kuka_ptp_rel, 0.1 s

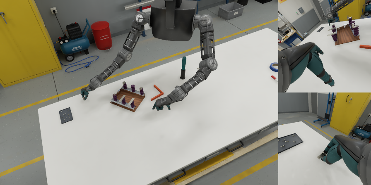R joints 27 20 15 50 -31 -62 108, 565 -644 30, 39 -15 -91, -36 -93 0, 0, tips 15 40 123, 17 52 124, 7 45 63, -10 43 56. L joints 51 17 -49 61 78 -69 -50, 615 52 159, -7 -6 -100, -25 97 -4, 71, tips 15 12 123, 16 -104 124, 6 -43 74, -10 -40 66. Torso joints 425. Base. Camera 1564 295 1340, -64 -27 -71, -31 95 -8

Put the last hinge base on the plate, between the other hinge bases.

R: PTP_REL {A1 -0.49, A2 -0.09, A3 0.23, A4 1.56, A5 0.30, A6 -0.91, A7 -0.70}
L: PTP_REL {A1 -0.05, A2 0.04, A3 0.00, A4 0.09, A5 -0.01, A6 0.00, A7 0.04}
L: GRIP(70.9)
